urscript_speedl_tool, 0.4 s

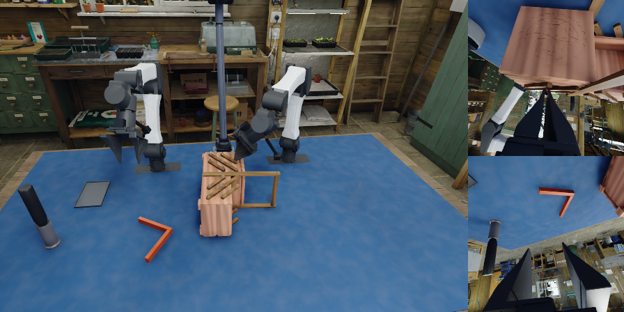R -319 512 740, 0 77 -64, 100 -4 -4, 58. L 26 568 847, -76 65 8, -11 -1 -99, 6. Camera 744, 1 55 83, 100 -2 0

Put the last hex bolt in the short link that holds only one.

speedl(in_tool([-0.028, -0.111, 0.100, 0.21, -0.19, 0.22]), a=5) # right
rq_move(58) # right
speedl(in_tool([0.007, 0.004, 0.006, -0.01, 0.00, 0.01]), a=5) # left
rq_move(184) # left
